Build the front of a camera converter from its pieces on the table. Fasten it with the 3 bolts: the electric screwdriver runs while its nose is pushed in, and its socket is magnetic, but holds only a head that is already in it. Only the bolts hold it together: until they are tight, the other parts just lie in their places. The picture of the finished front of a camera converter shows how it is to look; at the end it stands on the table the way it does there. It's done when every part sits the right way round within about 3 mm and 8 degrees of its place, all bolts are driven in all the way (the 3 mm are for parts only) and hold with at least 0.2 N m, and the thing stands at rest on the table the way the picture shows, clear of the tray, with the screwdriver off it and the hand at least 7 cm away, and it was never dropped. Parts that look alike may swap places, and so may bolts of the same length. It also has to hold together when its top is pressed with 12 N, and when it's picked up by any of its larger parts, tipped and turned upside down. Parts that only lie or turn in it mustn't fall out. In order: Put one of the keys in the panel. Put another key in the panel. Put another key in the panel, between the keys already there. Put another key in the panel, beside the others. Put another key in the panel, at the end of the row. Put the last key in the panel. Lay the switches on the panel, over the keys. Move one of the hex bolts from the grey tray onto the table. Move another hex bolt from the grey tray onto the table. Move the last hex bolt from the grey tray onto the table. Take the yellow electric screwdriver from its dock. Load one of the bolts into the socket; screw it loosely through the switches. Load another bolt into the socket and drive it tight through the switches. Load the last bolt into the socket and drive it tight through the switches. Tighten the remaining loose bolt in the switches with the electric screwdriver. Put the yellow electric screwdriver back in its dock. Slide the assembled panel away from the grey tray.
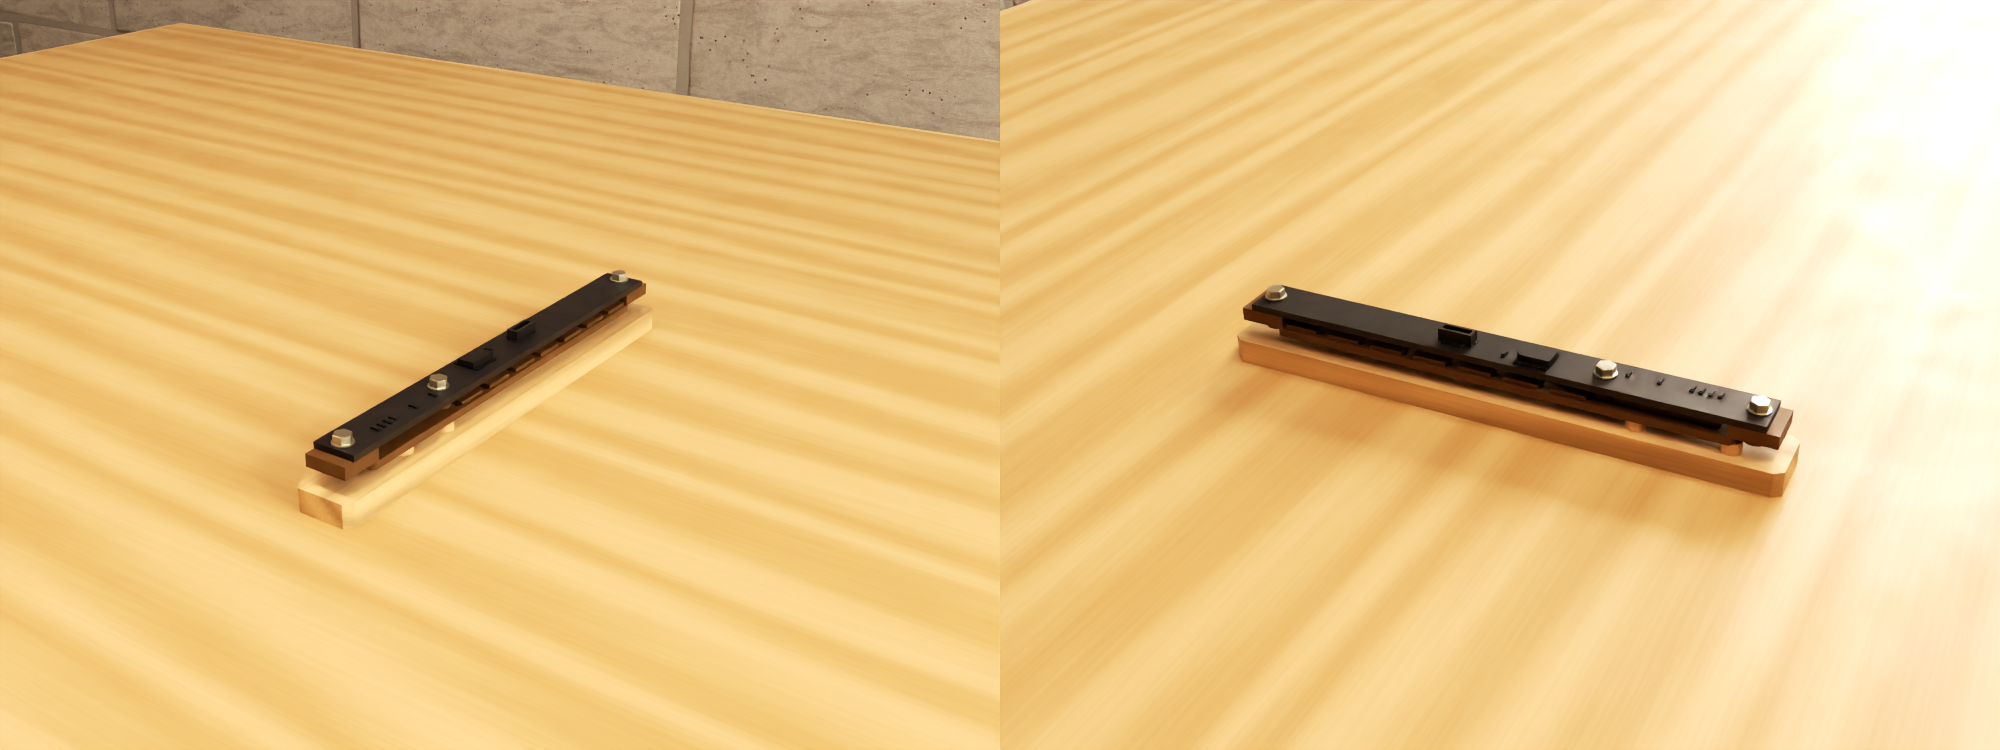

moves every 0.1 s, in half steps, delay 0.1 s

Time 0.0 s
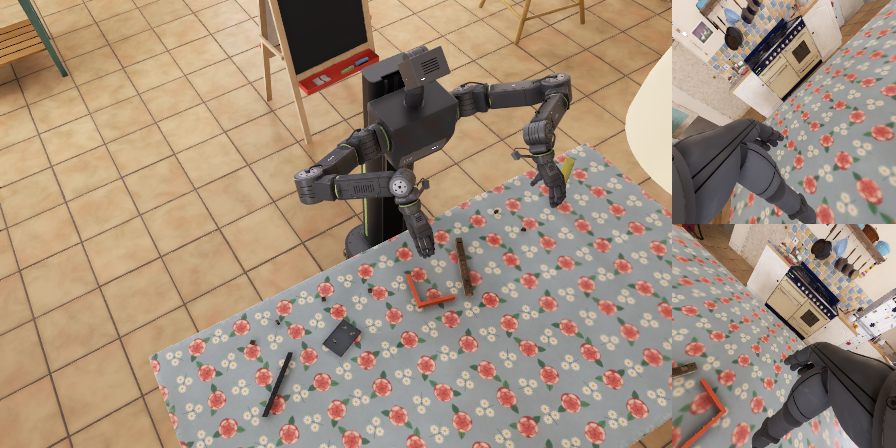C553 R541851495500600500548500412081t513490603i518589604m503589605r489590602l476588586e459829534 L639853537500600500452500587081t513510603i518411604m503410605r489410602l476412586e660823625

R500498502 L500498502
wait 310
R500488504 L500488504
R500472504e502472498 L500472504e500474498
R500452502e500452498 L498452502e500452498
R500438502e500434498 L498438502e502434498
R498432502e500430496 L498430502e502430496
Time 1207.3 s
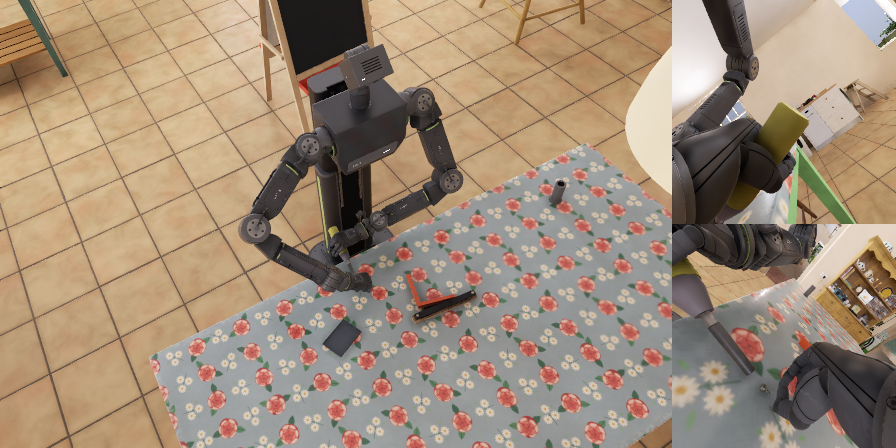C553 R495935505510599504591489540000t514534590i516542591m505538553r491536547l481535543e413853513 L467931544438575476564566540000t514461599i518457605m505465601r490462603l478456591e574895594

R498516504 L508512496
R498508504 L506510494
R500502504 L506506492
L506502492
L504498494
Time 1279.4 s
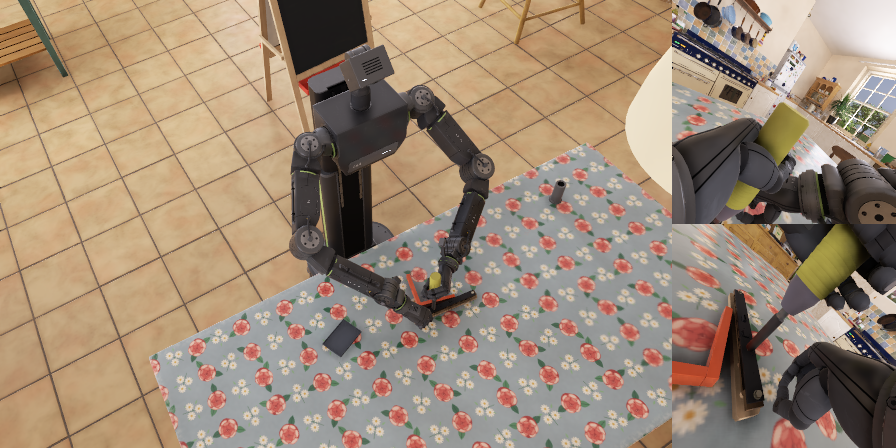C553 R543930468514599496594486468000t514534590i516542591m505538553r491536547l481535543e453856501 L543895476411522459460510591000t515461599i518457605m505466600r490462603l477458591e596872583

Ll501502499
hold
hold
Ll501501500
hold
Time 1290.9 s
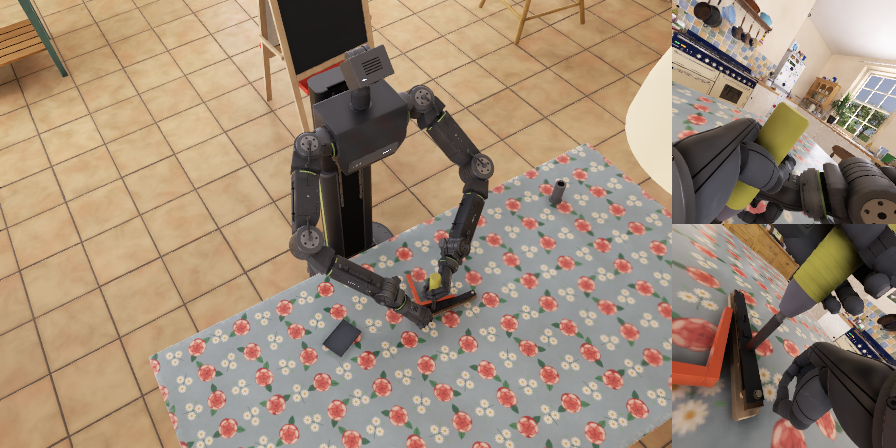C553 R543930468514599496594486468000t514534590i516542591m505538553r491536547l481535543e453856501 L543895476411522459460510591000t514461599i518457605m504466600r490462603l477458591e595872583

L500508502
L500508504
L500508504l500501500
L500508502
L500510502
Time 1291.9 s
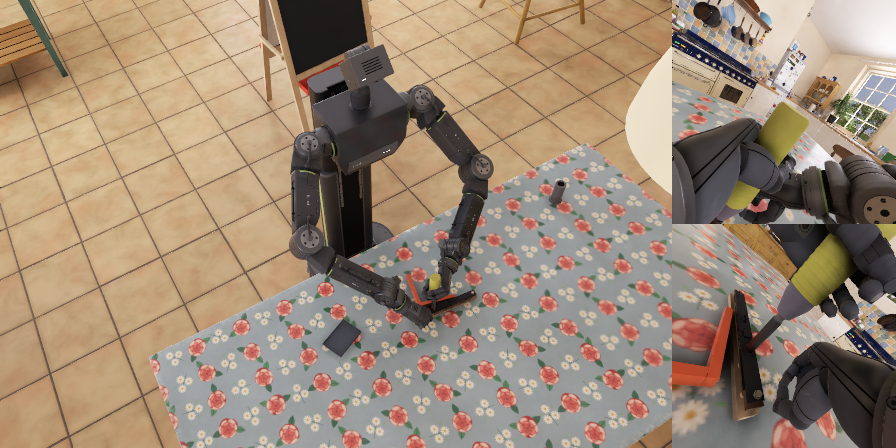C553 R543930468514599496594486468000t514534590i516542591m505538553r491536547l481535543e454856501 L543896476412522459460510591000t515461599i518457605m504466600r490462603l478458591e595872583

hold
hold
hold
Ll501502499
hold
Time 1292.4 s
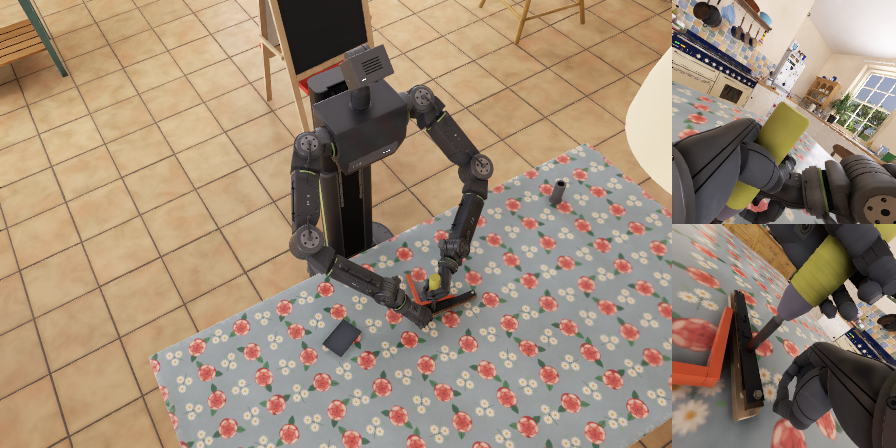C553 R543930468514599496594486468000t514534590i516542591m505538553r491536547l481535543e454856501 L543897476412522459460510591000t515461599i518457605m504466600r490462603l478458591e595872583

L500510504
L500510504498500502500
Ll500501500
Lt504477486
hold
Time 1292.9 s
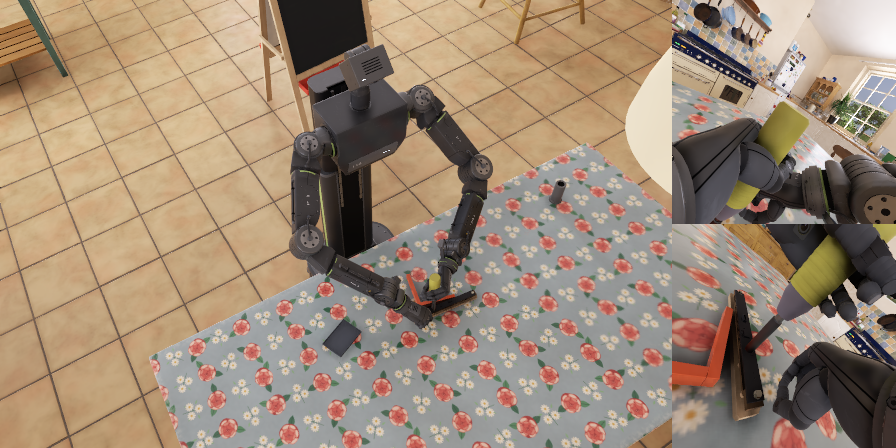C553 R543930468514599496594486468000t514534590i516542591m505538553r491536547l481535543e454856501 L543897476412522459460511591000t515461599i518457605m504466600r490462603l478458591e595873583

L502512502
Ll500502499
L502510502
hold
hold
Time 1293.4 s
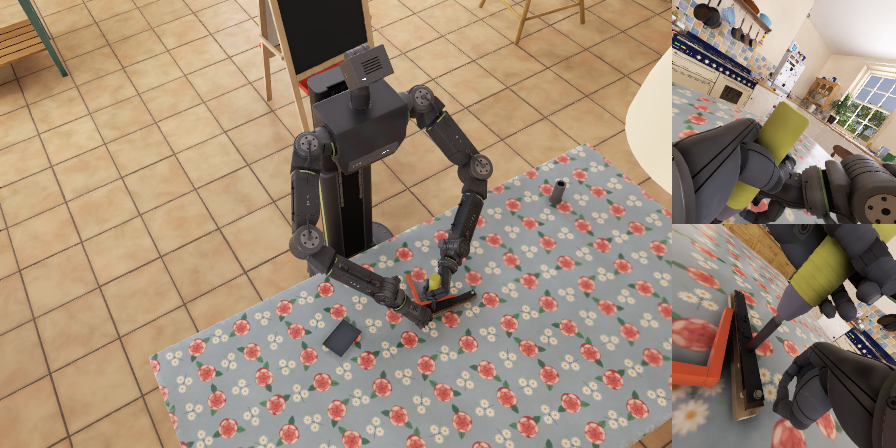C553 R543930469514599496594486468000t514534590i516542591m505538553r491536547l481535543e454856501 L543897476412522459460511591000t515461599i518457605m504466600r490462603l478458591e595873583

hold
hold
hold
hold
hold
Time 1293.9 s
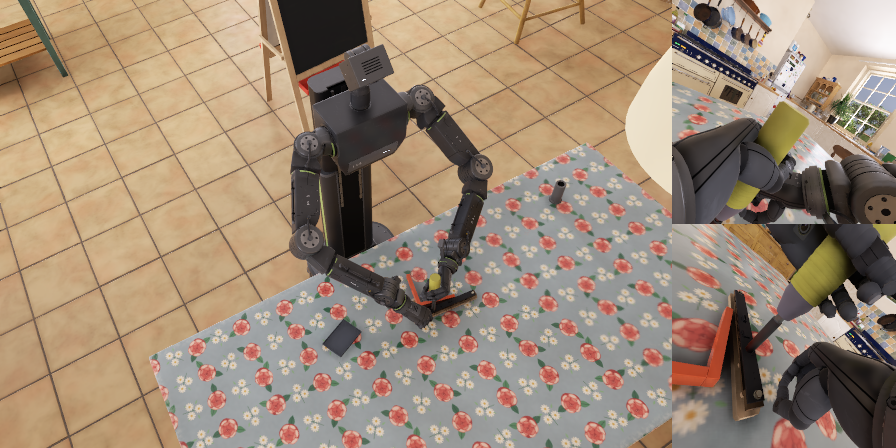C553 R543930469514599496594486468000t514534590i516542591m505538553r491536547l481535543e454856501 L543897476412522459460511591000t515461599i518457605m504466600r490462603l478459591e595873583

hold
Le500494494
hold
hold
hold
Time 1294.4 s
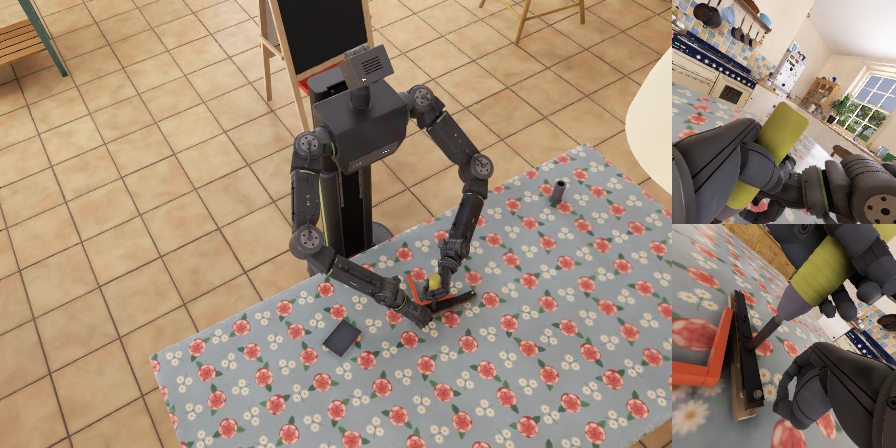C553 R543930468514599496594486468000t514534590i516542591m505538553r491536547l481535543e454856501 L543897476412522459460511591000t515461599i518457605m504466600r490462603l478459591e595872583

hold
hold
hold
Ll499501500
L502504502
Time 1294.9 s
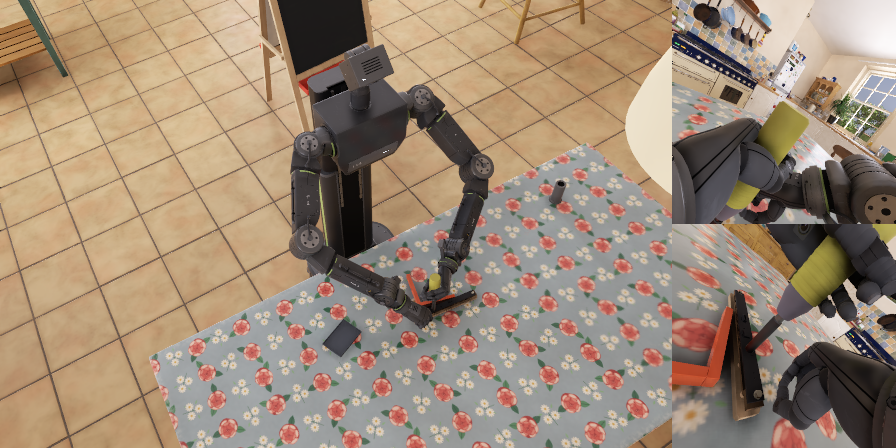C553 R543930468514599496594486468000t514534590i516542591m505538553r491536547l481535543e454856501 L543897476412522459460511591000t515461599i518457605m504466600r490462603l478459591e595872583

L502500502
L500498502
L500498502l501502499
L500498504m500501500
L500498504500500502500
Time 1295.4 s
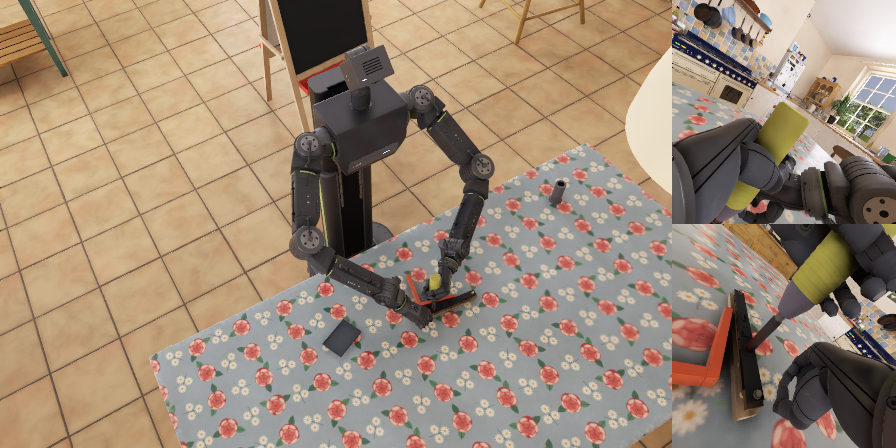C553 R543930468514599496594486468000t514534590i516542591m505538553r491536547l481535543e454856501 L543896475412522458460511591000t515461599i518457605m504466600r490462603l477458591e596872583

hold
Ll500501500
hold
hold
hold
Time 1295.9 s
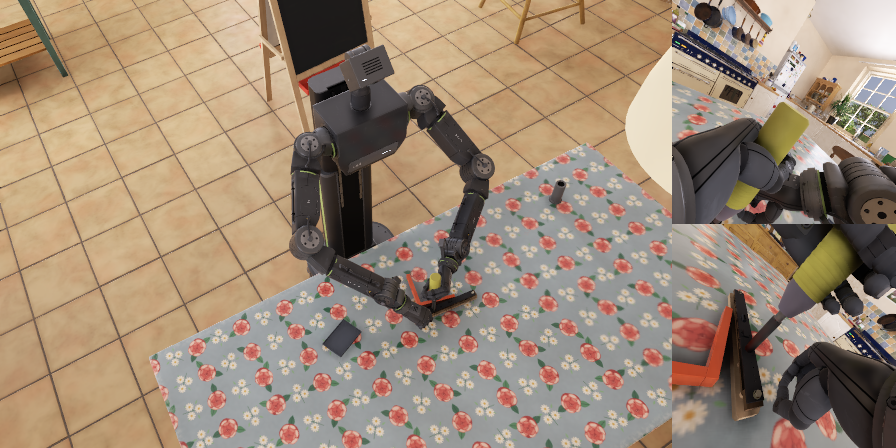C553 R543930468514599496594486468000t514534590i516542591m505538553r491536547l481535543e453856501 L543896476412521459460510591000t515461599i518457605m505466600r490462603l477458591e596871583

Ll501502499
hold
hold
hold
Ll500501500
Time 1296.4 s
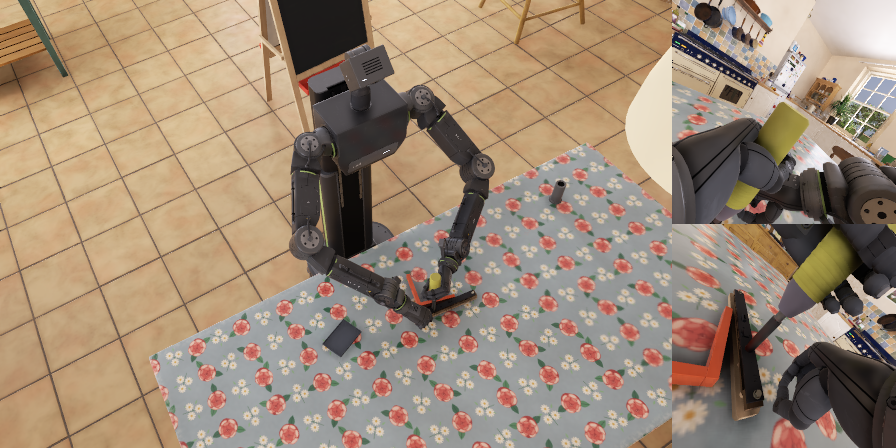C553 R543930468514599496594486468000t514534590i516542591m505538553r491536547l481535543e453856501 L543896476412521459460510591000t515461599i518457605m505466600r490462603l478459591e596871583

hold
hold
hold
Ll501502499
hold
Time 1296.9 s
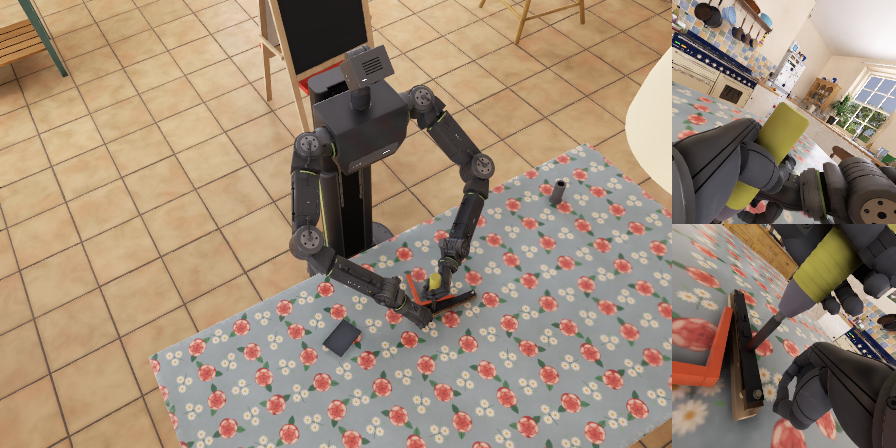C553 R543930468514599496594486468000t514534590i516542591m505538553r491536547l481535543e453856501 L543896476412521459460510591000t515461599i518457605m505466600r490462603l477458591e596871583

hold
hold
hold
hold
hold
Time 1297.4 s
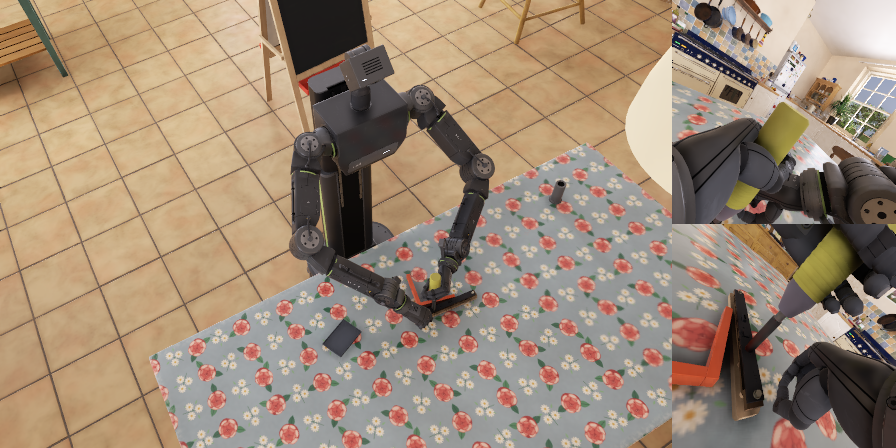C553 R543930468514599496594486468000t514534590i516542591m505538553r491536547l481535543e453856501 L543896476412521459460510591000t515461599i518457605m505466600r490462603l478459591e596871583

hold
hold
hold
Ll500501500
hold
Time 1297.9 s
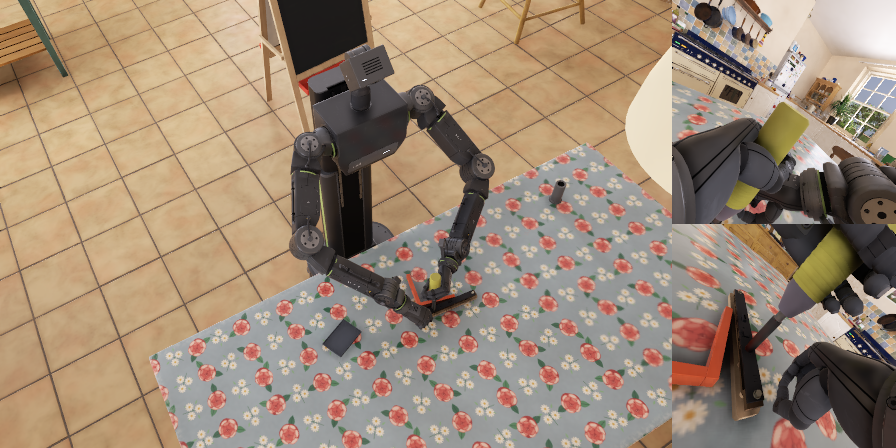C553 R543930468514599496594486468000t514534590i516542591m505538553r491536547l481535543e453856501 L543896476412521459460510591000t515461599i518457605m505466600r490462603l478459591e596871583

hold
Ll501502499
hold
hold
hold
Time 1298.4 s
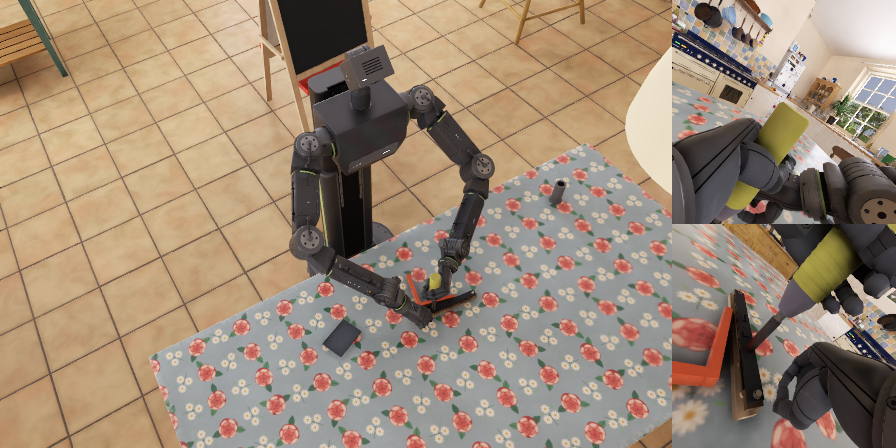C553 R543930468514599496594486468000t514534590i516542591m505538553r491536547l481535543e453856501 L543896476412521459460510591000t515461599i518457605m505466600r490462603l478459591e596871583

Ll500501500
hold
hold
hold
Ll501502499
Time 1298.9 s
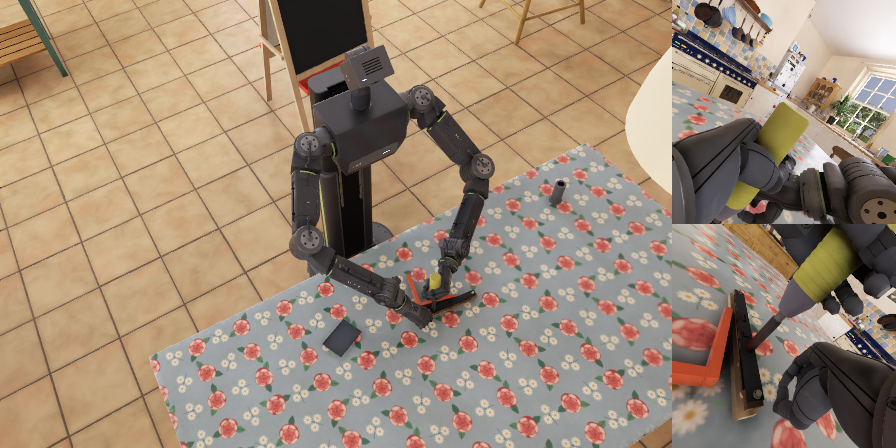C553 R543930468514599496594486468000t514534590i516542591m505538553r491536547l481535543e453856501 L543896476412521459460510591000t515461599i518457605m505466600r490462603l477458591e596871583

hold
hold
hold
Ll500501500
hold
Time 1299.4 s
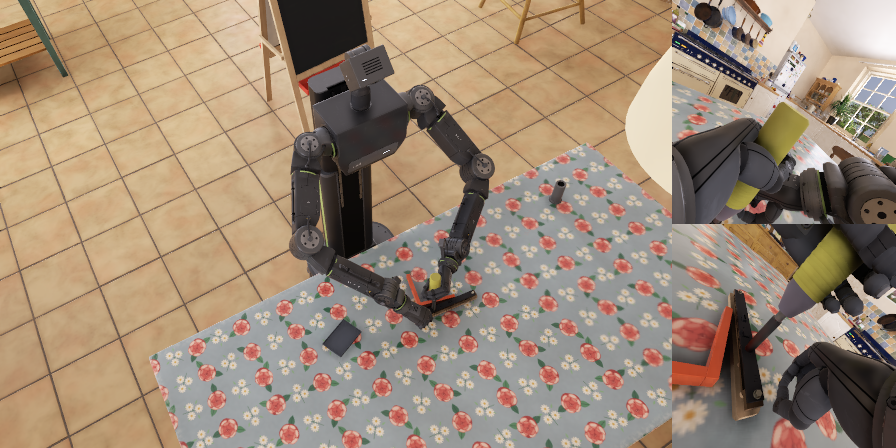C553 R543930468514599496594486468000t514534590i516542591m505538553r491536547l481535543e453856501 L543896476412521459460510591000t515461599i518457605m505466600r490462603l478459591e596871583

hold
Ll501502499
hold
hold
Ll501501500
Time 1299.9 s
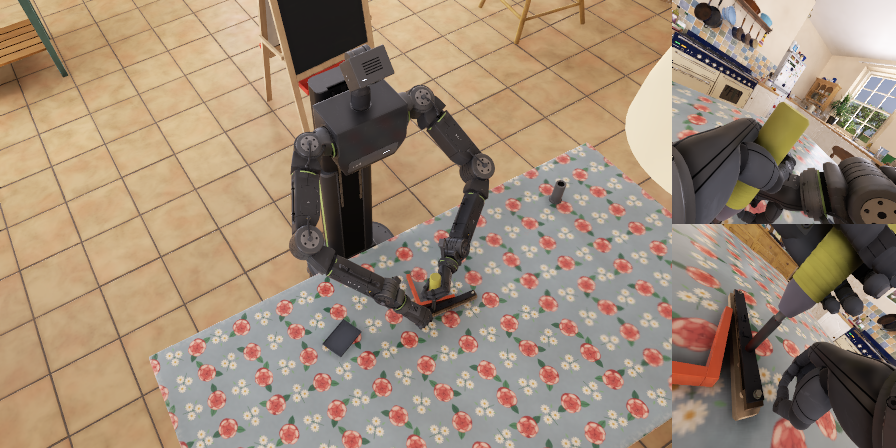C553 R543930468514599496594486468000t514534590i516542591m505538553r491536547l481535543e453856501 L543896476412521459460510591000t515461599i518457605m505466600r490462603l478459591e596871583

hold
hold
hold
hold
hold
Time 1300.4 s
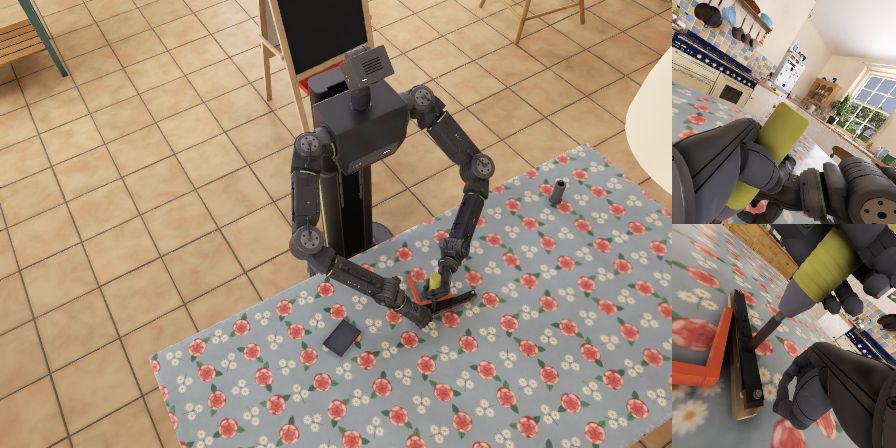C553 R543930468514599496594486468000t514534590i516542591m505538553r491536547l481535543e453856501 L543896476412521459460510591000t515461599i518457605m505466600r490462603l478458591e596871583

Lt503477486
hold
Li498524487
Lt504477487
hold
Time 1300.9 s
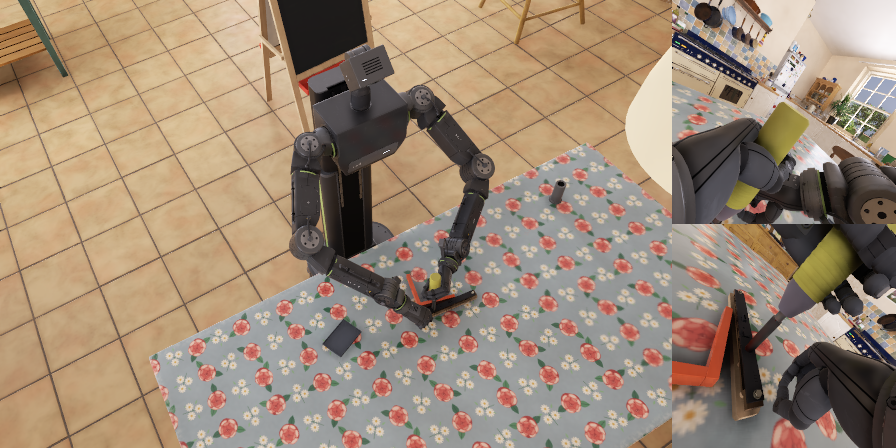C553 R543930468514599496594486468000t514534590i516542591m505538553r491536547l481535543e453856501 L543896476412521459460510591000t514461599i518457605m504466600r490462603l478458591e596871583

hold
hold
hold
hold
hold
